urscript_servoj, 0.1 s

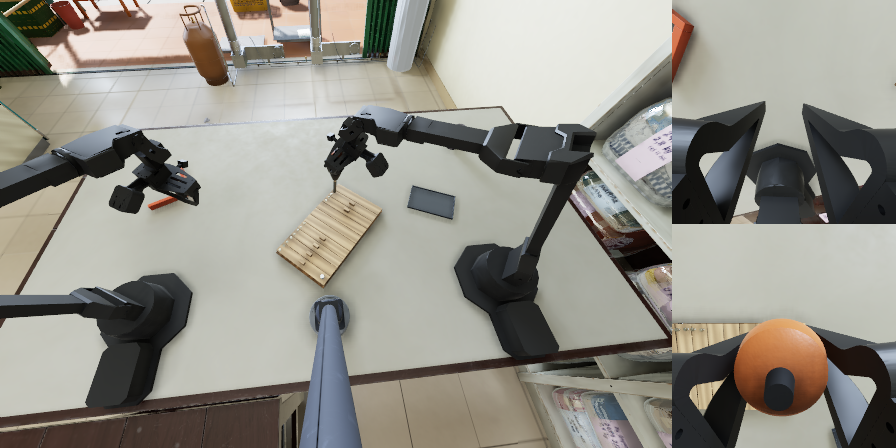R joints 51 21 80 0 58 1, 393 -54 138, 23 28 -93, 78 -63 0, 38. L joints 28 -14 120 0 74 -1, 302 342 149, 1 0 -100, -48 -88 -1, 34. Head -6 60. Camera -94 -7 652, 50 -5 -87, -10 -100 0
servoj([0.8975, 0.3746, 1.3881, -0.0045, 1.0093, 0.0111]) # right
rq_move(109) # right
servoj([0.4929, -0.2495, 2.0909, -0.0077, 1.2932, -0.0103]) # left
rq_move(125) # left
set_head([-0.0986, 1.0465])

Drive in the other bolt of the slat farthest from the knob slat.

servoj([0.8995, 0.2861, 1.5473, -0.0110, 0.8465, 0.0233]) # right
rq_move(127) # right
rq_move(126) # left
